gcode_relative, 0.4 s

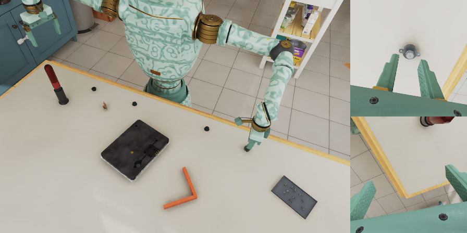R 400 -400 1052, 0 0 -100, 98 -20 0, 110. L 394 563 815, 0 0 -100, -100 -3 0, 31. Base. Camera 1048 448 1671, -59 -21 -78, -39 92 4

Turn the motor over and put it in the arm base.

T2 G91 G1 X-1.1 Y-0.9 Z-4.2 A0.0 B0.0 C0.0 S30.0
